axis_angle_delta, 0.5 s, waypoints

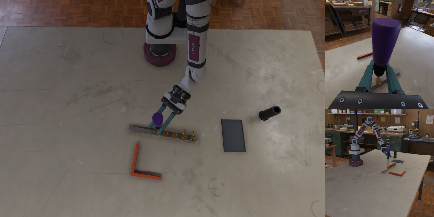R 438 -11 161, 66 -55 -51, -64 -77 0, 29. Camera 559 9 781, -30 1 -95, -1 100 1

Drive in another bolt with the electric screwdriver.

position: 0.1 0.0 -0.5; rotation: -0.64 -0.76 -0.10 0.4; gripper: 0.0
